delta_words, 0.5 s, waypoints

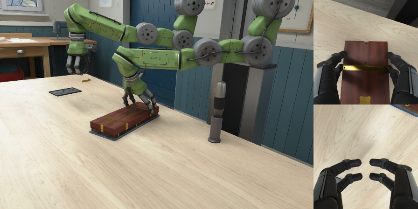R -337 259 1140, 0 100 0, -19 0 -98, 16, tips 18 -16 130, 18 16 130, -18 16 130, -18 -16 131. L -52 369 1077, 25 88 42, 86 1 -52, 97, tips 19 59 148, 18 -54 149, -18 -65 148, -18 63 148. Base. Camera 423, 1 32 95, 100 -5 0

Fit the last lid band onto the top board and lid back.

R right 0 close 1i500499500m500500500r500501500 L down 1 tipaway 0 open 29t500513498i500483497m500492499r500511499 B500500500
